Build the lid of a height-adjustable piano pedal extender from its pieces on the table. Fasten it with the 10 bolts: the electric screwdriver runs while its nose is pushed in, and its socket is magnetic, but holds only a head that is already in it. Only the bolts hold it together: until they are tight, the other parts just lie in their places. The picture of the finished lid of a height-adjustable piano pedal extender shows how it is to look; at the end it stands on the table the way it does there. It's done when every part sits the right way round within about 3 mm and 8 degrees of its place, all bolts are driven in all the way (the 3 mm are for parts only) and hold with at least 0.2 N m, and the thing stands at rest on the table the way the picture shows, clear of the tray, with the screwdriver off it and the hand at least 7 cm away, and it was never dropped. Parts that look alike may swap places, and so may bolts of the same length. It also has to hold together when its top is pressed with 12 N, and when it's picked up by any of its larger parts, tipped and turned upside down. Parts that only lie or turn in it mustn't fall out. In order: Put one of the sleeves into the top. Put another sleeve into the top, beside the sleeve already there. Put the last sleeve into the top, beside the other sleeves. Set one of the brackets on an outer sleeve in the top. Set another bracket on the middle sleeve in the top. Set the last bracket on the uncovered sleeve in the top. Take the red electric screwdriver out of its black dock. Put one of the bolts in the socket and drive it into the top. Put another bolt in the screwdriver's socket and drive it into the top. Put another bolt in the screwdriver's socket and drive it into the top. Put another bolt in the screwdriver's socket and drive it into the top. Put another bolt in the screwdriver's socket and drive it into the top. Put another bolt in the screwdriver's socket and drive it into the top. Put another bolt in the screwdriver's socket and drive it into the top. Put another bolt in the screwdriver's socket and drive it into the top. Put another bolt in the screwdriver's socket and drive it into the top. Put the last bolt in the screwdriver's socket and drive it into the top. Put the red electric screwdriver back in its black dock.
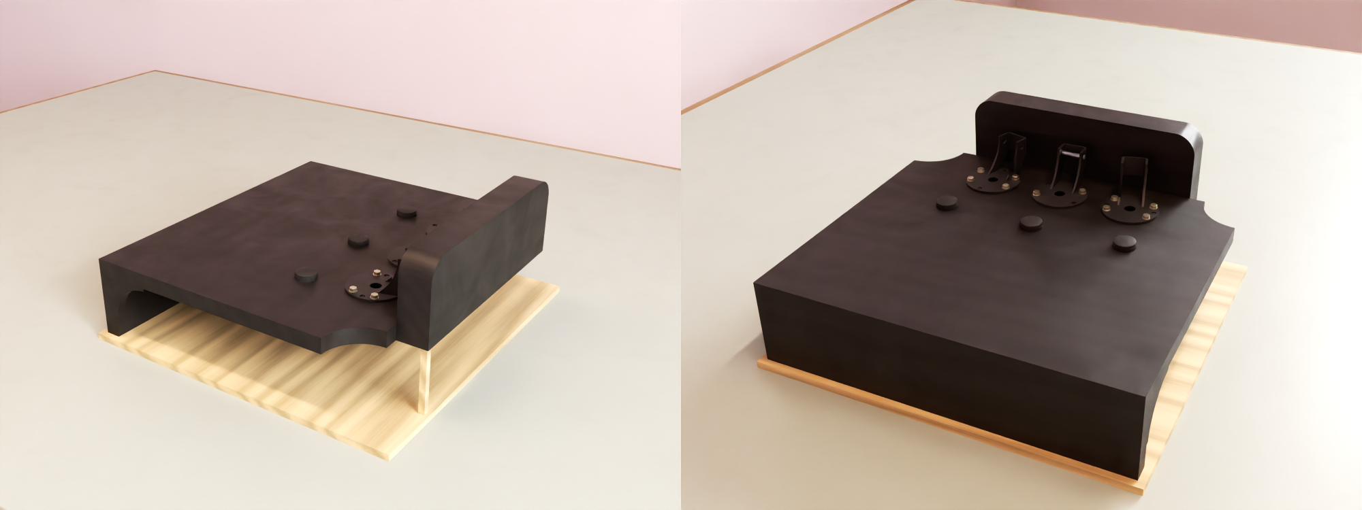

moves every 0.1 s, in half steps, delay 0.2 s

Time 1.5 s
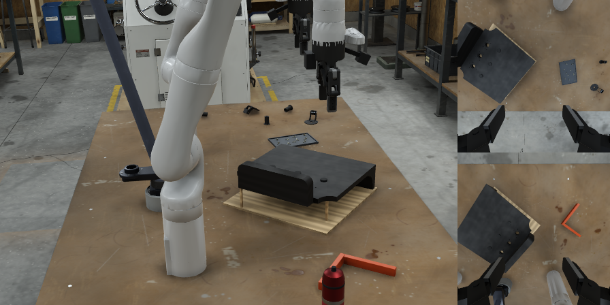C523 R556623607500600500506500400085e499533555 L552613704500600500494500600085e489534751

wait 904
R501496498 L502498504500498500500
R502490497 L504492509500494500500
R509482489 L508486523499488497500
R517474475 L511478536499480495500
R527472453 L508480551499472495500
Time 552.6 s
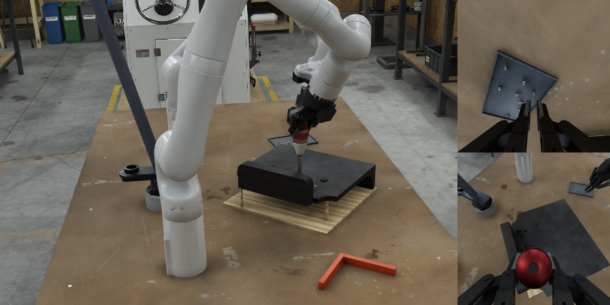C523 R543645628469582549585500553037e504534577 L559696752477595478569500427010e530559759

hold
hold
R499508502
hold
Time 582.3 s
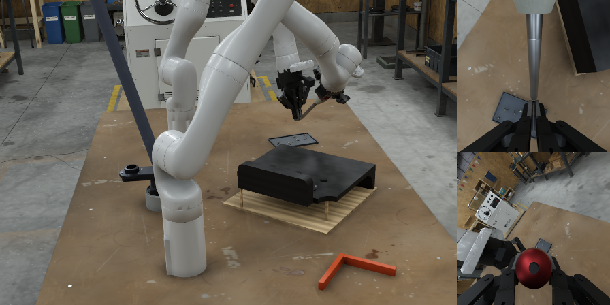C523 R573645709504548588563567461037e525552606 L553674736516598485422503438002e490536760

L502496497
hold
L501496498
L501496498501498498500
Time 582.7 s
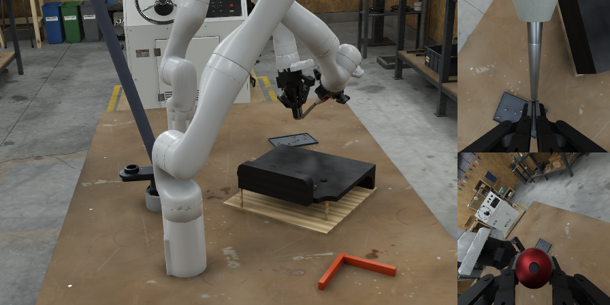C523 R573645709504548588562567461037e525552605 L553673735516597485422504438002e490536759

L499498497502496497500
L499500497503494495500
L501500498504494493500
L503500499502498497500
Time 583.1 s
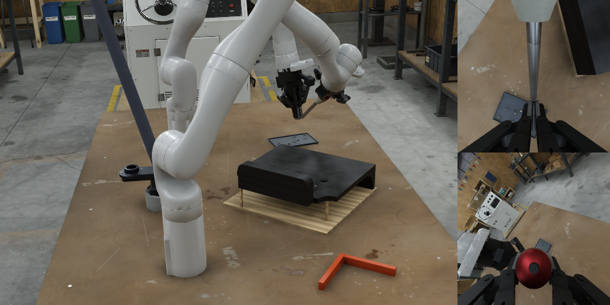C523 R573645709504548588562567461037e525552605 L553673735517597486423505437002e489536758

L504500500498504503500
L505498503495510509500
L502498501491514511500
L499498502493510508500
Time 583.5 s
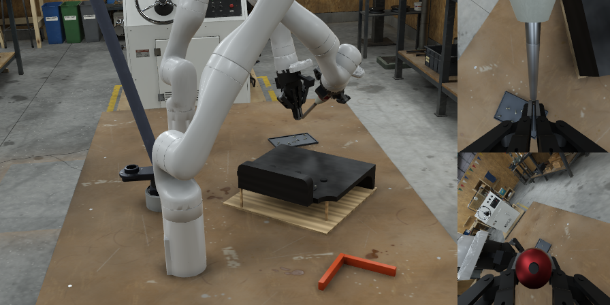C523 R573645709504547588563567461037e525552605 L553673735519597487424507436002e489535757

L500498500497502501500
L499498497502496497500
L499500497503494495500
L501498498503494495500
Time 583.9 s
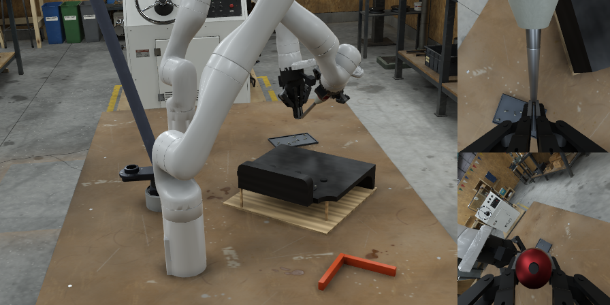C523 R573645709504547588563567461037e525552605 L554673735513598483420500441002e491537761

hold
L500498500
hold
R500500500
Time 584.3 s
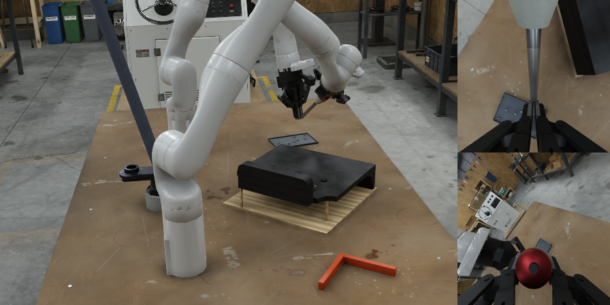C523 R573645709504547588562568461037e526552605 L553673735517597485422504438002e490536759

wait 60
L500502500500500500504
hold
hold
hold
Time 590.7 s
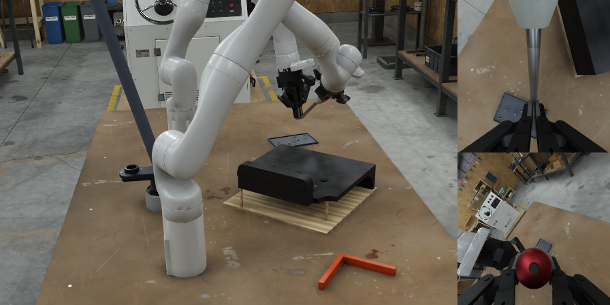C523 R573645709504547588562568461037e526552605 L554673735517597485422504438009e490536759

R501494498 L497502501
R504490493 L495504504500498500500
R507482483498496496500 L495510509499494502500
R510474471495490493500 L494514515500488504500
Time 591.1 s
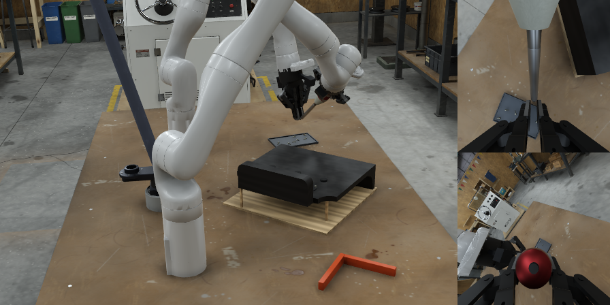C523 R573645709504548588563567461037e525552605 L553673735517597485422504438010e490536759

R505464455494486487500 L493516517499480506500
R498460439490480481500 L495516518499472506500
R491458431488476477500 L498516520499468506500
R489464427488474477500 L502514522500466509500
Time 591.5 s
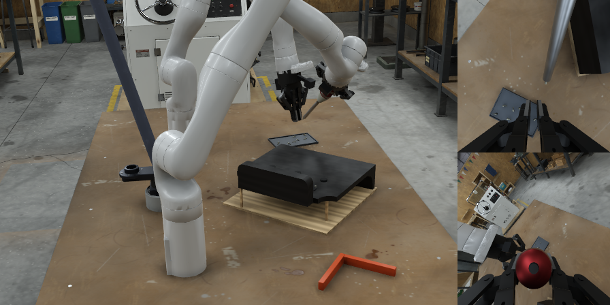C523 R574641703501550586568563462037e523549602 L552676737515598486428501431010e491537759

R484470427489472480500 L503512523500464509500
R476476429489472480500 L503512523500464509500
R473476430490470478500 L505514524501464507500
R471474430490470478500 L508512526501466507500
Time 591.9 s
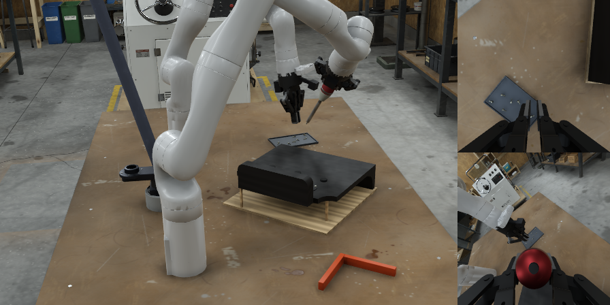C523 R572633688495558581584547472037e517543594 L552679742513599489447497415010e495537758

R472476429490470481500 L508510523501466507500
R471480430490468481500 L509510524501464507500
R470484428490468481500 L510512522502464508500
R466482426492468482500 L510512522503464506500
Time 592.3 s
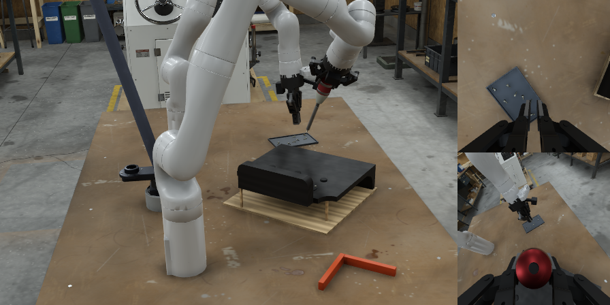C523 R566628673488566574594531488037e511538588 L554682747510599491472494404010e499539756

R462484425494466483500 L511512520501464505500
R463490428493466484500 L511514520501464505500
R462494430493466484500 L511514520503464506500
R463498428495464485500 L511514520504464505500
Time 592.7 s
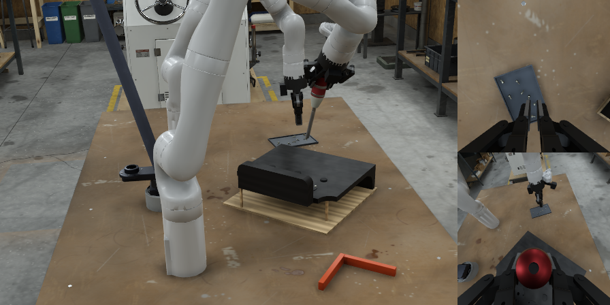C523 R558625657482572566598517509037e505535582 L556684752507600494499494400010e505541754

R462508430495464485500 L508518518504466505500
R466522435495466488500 L508520514503466506500
R472534445495468488500 L507522511502466504500
R476544457496472491500 L503526506502470504500
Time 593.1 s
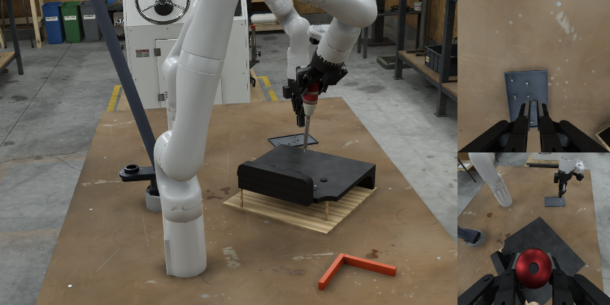C523 R551625641475578557594506533037e500533578 L558688756503600498526497403010e511543752

R483546474497480494500 L500526504502476504500
R494544487498488499500 L502526504503484502500
R500534496498494499500 L503524502502492501500
R499522497 L500520500
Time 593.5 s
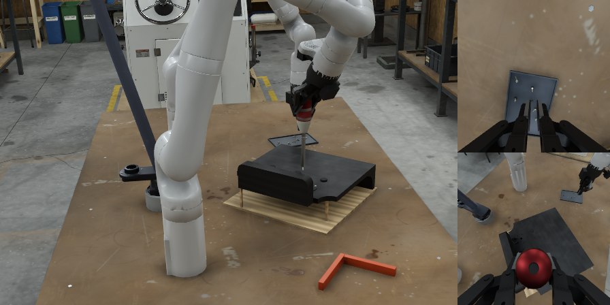C523 R545633632470581550586500551037e501533577 L559693758500600500546500411010e517547749

R500510500 L502512501
R500506500
R500504500
L500500500
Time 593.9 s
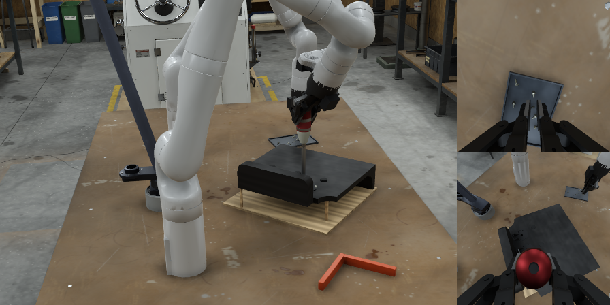C523 R545639632469582549585500553037e504534578 L559697758500600500550500413010e521549749

hold
hold
hold
hold
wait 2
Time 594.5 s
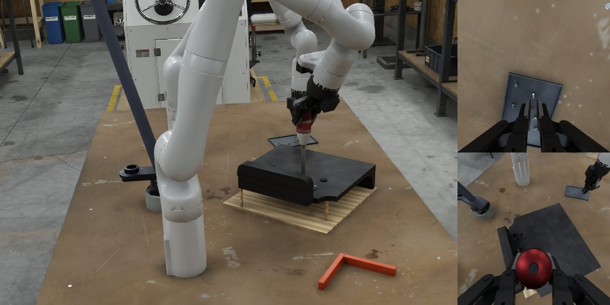C523 R545640632469582549585501553037e504534578 L560697758500600500550500413010e521549749

hold
hold
hold
hold
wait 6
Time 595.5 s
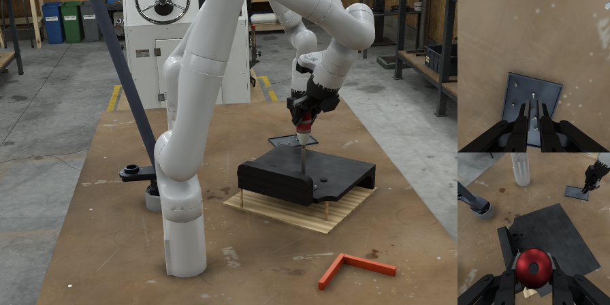C523 R545640632469582549585500553037e504534578 L560697758500600500550500413010e521549749

hold
hold
hold
hold
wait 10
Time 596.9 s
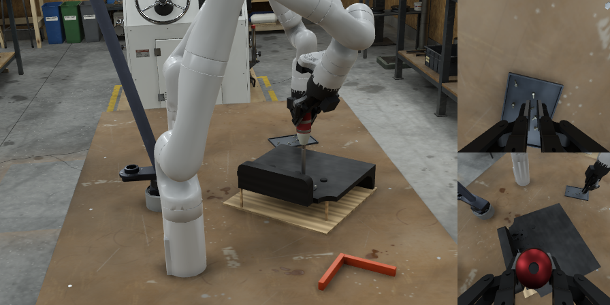C523 R545640632469582549585500553037e504534578 L560697758500600500550500413010e521549749

hold
hold
hold
hold
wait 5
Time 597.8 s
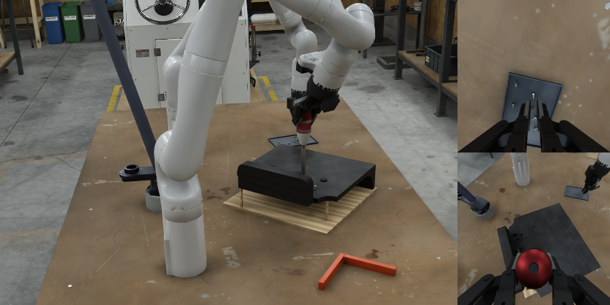C523 R545640632469582549585500553037e504534578 L560697758500600500550500413010e521549749

hold
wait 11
R500500500
R502504501
R502508501
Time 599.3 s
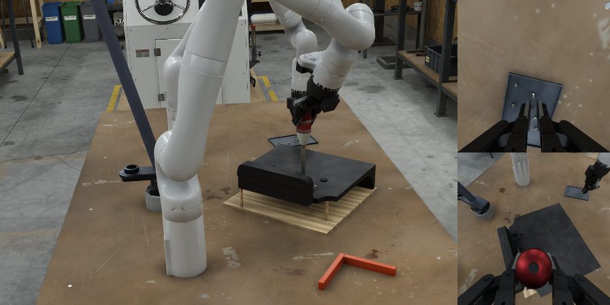C523 R545640632469582549585500553037e504534578 L560697758500600500550500413010e521549749

R500506500
R500504500
R500502500
R500502500
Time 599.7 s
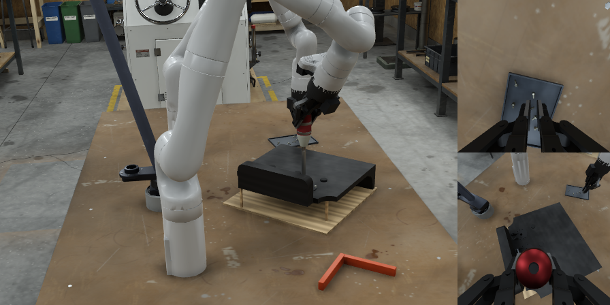C523 R546641632469582549585501553037e505535578 L560697758500600500550500413010e521549749

R500502500
R500502500
R498502499
hold
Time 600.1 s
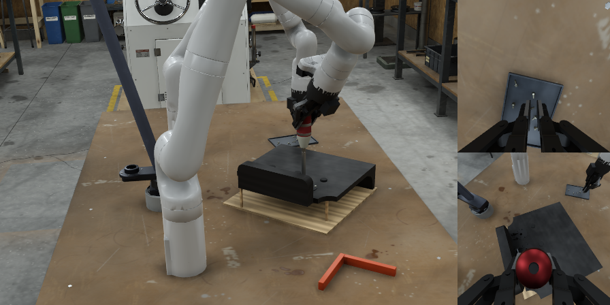C523 R546642632469582549585500553037e505535578 L560697758500600500550500413010e521549749

R500500500
hold
R501500498
hold
